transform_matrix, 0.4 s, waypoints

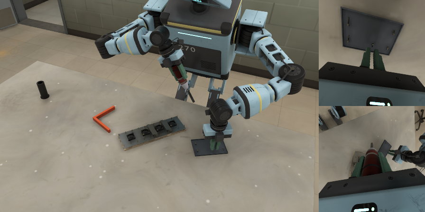R 382 17 244, 0 50 -86, 17 85 50, 36. L 538 244 37, 1 1 -100, -50 86 0, 10. Base. Camera 1352 357 921, -70 -32 -64, -42 91 0
right matrix: -0.986 0.168 -0.003 0.382 0.143 0.852 0.503 0.017 0.087 0.496 -0.864 0.244; gripper: 0.036
left matrix: -0.863 -0.505 0.008 0.538 -0.504 0.863 0.009 0.244 -0.012 0.004 -1.000 0.037; gripper: 0.010
base: 0.000 0.000 0.000

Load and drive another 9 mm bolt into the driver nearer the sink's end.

right matrix: -0.986 0.168 -0.003 0.382 0.143 0.851 0.505 0.017 0.087 0.497 -0.863 0.245; gripper: 0.027
left matrix: -0.863 -0.505 0.009 0.538 -0.504 0.863 0.009 0.244 -0.012 0.003 -1.000 0.015
